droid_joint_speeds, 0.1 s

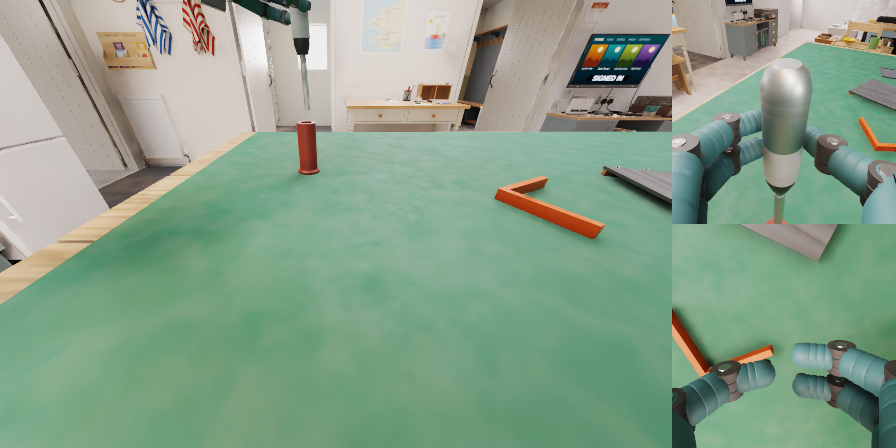R joints 85 110 -57 119 106 -84 -153, 403 -405 162, 0 0 -100, -99 -11 0, 10, tips 0 -14 130, 12 13 131, -12 13 131. L joints 82 55 -34 84 -68 42 -130, 676 58 274, 40 -88 -24, -91 -42 0, 22, tips 0 20 145, 12 -19 146, -12 -20 146. Torso joints 390. Base. Camera 186 -1 175, 84 -1 -54, -1 -100 0

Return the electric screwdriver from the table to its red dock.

[0.00, 0.00, 0.00, 0.00, 0.00, 0.00, 0.00, 0.92, 0.000, 0.000, 0.000, 0.000, 0.000, 0.000, 0.000, 0.000, 0.000, 0.05, 0.03, -0.08, 0.01, -0.07, 0.04, 0.06, 0.94, 0.000, 0.000, 0.000, 0.000, 0.000, 0.000, 0.000, 0.000, 0.000, 0.000, 0.000, 0.000, 0.00]
